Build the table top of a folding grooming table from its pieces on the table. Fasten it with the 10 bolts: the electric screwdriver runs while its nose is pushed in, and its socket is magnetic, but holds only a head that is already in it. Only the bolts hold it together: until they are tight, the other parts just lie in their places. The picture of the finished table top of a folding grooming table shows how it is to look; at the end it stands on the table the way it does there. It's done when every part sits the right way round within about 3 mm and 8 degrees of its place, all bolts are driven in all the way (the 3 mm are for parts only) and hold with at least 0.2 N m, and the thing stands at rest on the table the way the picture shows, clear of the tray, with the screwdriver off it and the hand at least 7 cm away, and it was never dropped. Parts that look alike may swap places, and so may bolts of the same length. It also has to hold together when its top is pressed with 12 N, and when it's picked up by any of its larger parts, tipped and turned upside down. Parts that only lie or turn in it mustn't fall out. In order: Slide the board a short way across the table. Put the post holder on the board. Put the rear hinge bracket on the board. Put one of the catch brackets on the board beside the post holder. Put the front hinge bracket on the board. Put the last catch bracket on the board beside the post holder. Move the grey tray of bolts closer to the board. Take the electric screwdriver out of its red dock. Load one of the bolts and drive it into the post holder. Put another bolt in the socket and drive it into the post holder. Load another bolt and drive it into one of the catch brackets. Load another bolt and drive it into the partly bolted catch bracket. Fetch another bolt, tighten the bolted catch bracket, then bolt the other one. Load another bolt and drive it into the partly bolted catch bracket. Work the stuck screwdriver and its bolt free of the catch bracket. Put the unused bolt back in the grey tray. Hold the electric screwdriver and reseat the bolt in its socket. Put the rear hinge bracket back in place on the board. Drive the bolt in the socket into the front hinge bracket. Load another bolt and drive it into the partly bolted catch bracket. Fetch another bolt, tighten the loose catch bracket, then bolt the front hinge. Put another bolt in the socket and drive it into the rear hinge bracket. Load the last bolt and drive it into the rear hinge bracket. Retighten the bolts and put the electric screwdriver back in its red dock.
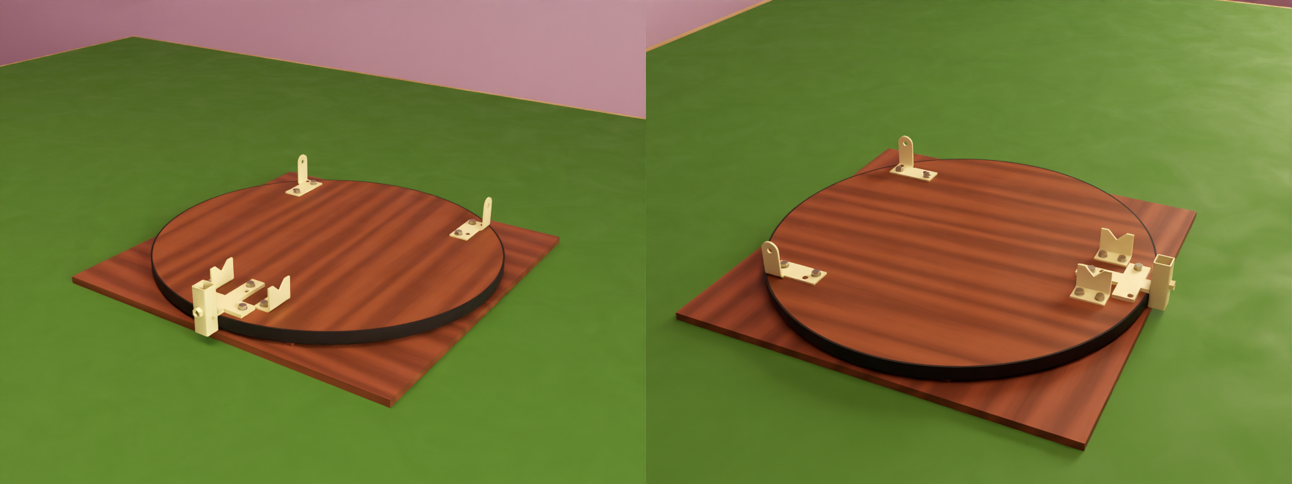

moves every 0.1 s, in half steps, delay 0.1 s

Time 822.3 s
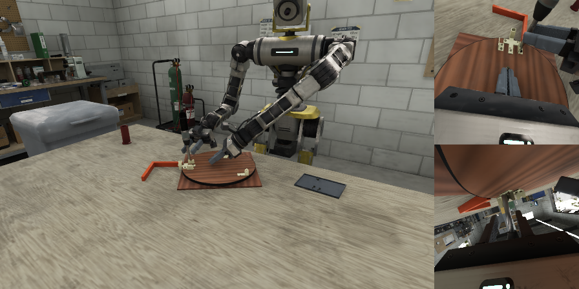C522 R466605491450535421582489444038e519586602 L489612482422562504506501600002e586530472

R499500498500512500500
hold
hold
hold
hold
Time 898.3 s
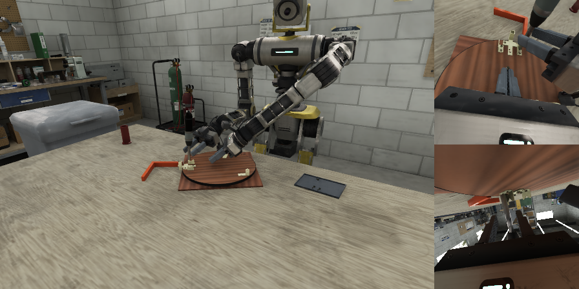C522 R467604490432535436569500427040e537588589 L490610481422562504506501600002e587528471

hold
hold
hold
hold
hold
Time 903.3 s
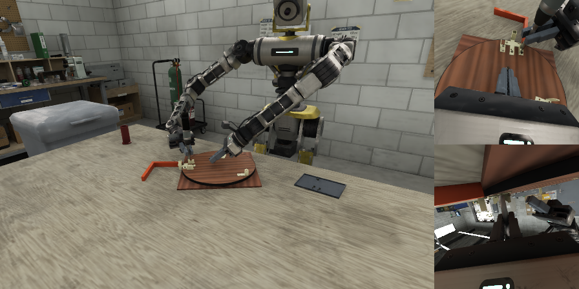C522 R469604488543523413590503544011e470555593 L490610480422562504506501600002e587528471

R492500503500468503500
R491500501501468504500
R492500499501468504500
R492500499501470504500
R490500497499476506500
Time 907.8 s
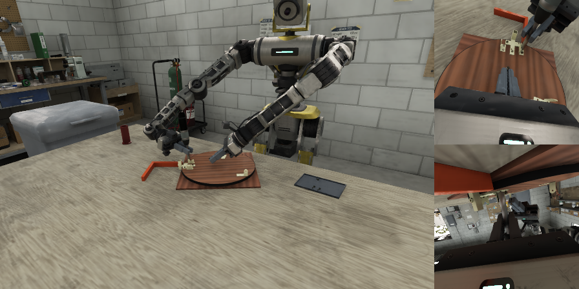C522 R470603489580524445556502583011e476551553 L490610481422562504506501600002e587528471

hold
hold
hold
hold
hold
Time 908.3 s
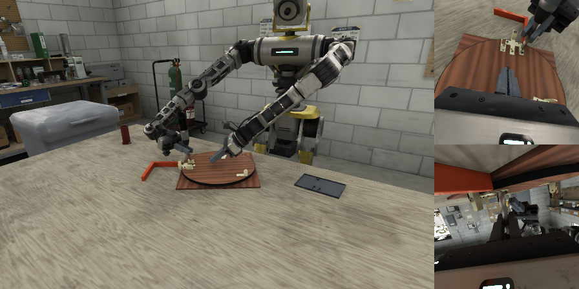C522 R470603489580523445557502582011e476551553 L490610481422562504506501600002e587528471

hold
hold
hold
hold
hold
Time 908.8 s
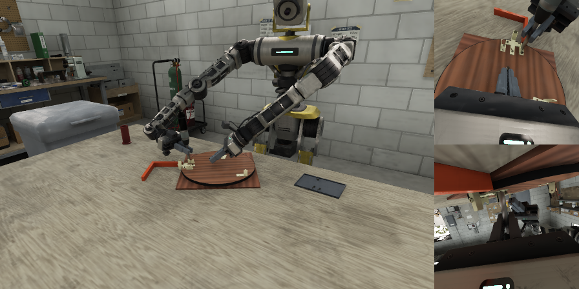C522 R470603489580524445556502583011e476551553 L490610481422562504506501600002e587528471

hold
hold
hold
hold
hold
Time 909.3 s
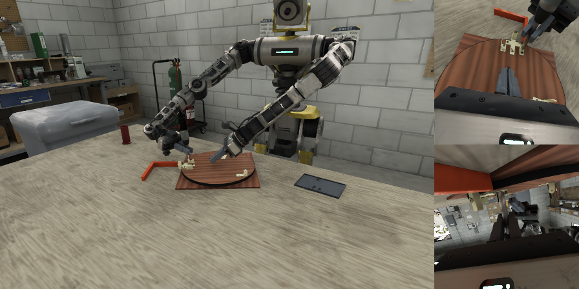C522 R470603489580523445556502583011e476551553 L490610481422562504506501600002e587528471

hold
hold
hold
hold
hold
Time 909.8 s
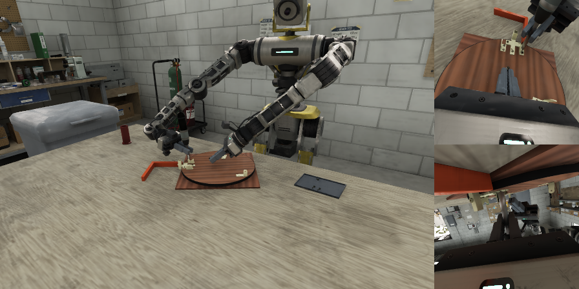C522 R470603490580524445556502583011e476551553 L490610481422562504506501600002e587528471

hold
hold
hold
R491498494
R492498496497502502509
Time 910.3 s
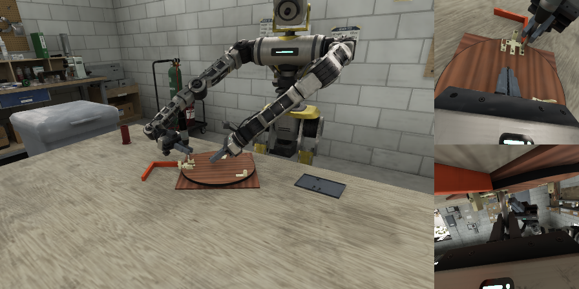C522 R470603490580524445556502583011e476551553 L490610481422562504506501600002e587528471

hold
hold
hold
R495498494
hold
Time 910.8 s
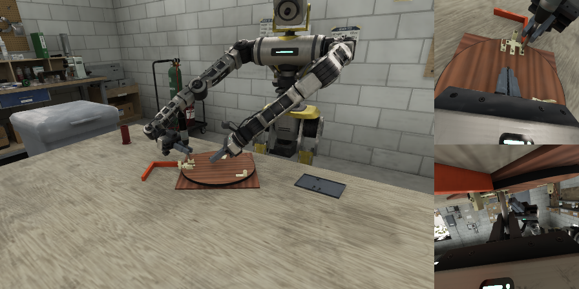C522 R469603490580524445556502583012e477552553 L490610481422562504506501600002e587528471

hold
hold
hold
hold
hold
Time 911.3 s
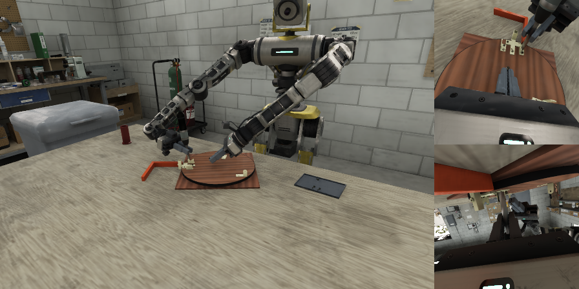C522 R469603490580524445556502582012e477552553 L490610481422562504506501600002e587528471

hold
hold
hold
hold
hold
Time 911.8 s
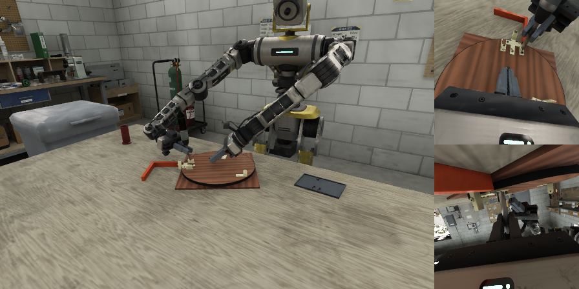C522 R469603490580524445556502583012e477552553 L490610481422562504506501600002e587528471

hold
hold
hold
hold
hold
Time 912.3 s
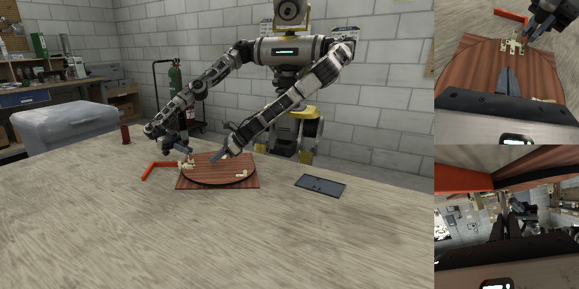C522 R469603490580524445556502583012e477552553 L490610481422562504506501600002e587528471

hold
hold
hold
hold
hold
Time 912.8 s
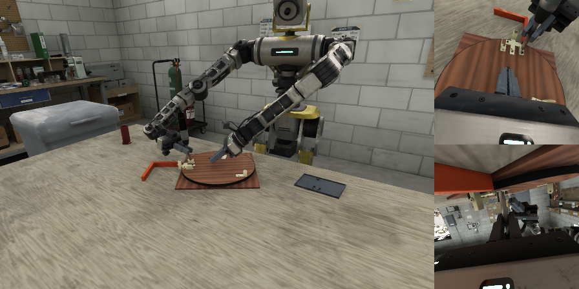C522 R469603490580524445556502583012e477552553 L490610481422562504506501600002e587528471

hold
hold
hold
hold
hold
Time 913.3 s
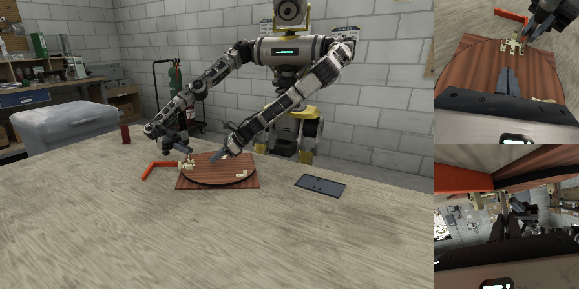C522 R469603490580524445556502583012e477552553 L490610481422562504506501600002e587528471

hold
hold
hold
hold
hold
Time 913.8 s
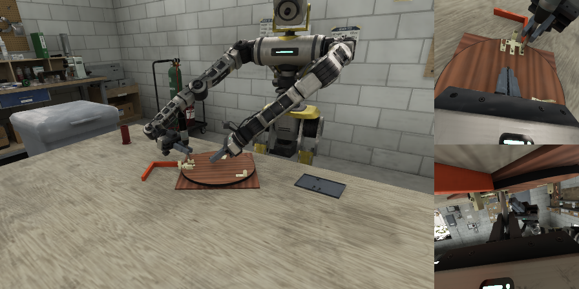C522 R469603490580524445556502583012e477552553 L490610481422562504506501600002e587528471

hold
hold
hold
hold
hold
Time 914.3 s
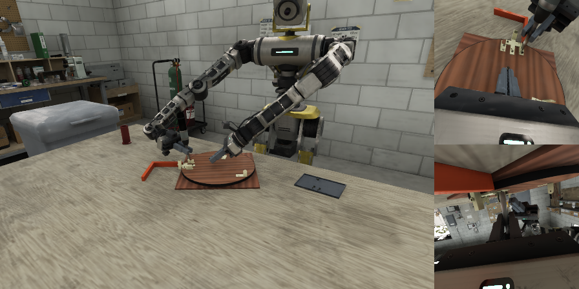C522 R469603490580524445556502583012e477552553 L490610481422562504506501600002e587528471

hold
hold
R496498495498502501529
hold
hold
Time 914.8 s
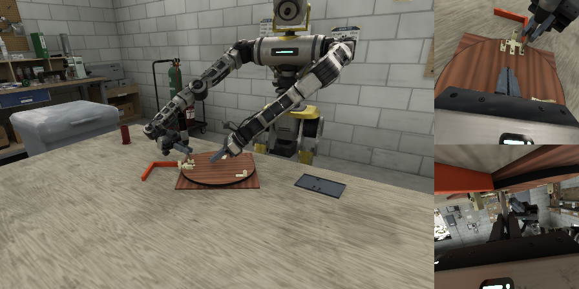C522 R469603489580524444557503582020e477552553 L490610481422562504506501600002e587528471

hold
R500500500498500501495
hold
R500500500500500500500
hold
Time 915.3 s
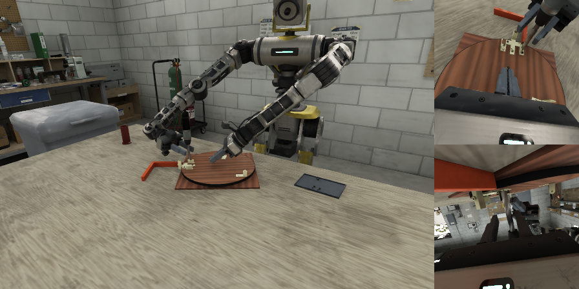C522 R469603489579524444557504582036e477551553 L490610481422562504506501600002e587528471

R498502497501502502500e489492508
R495504496504508502500
R497502500504516502504
R498500501506526505500e435434577
R497502500509534506504
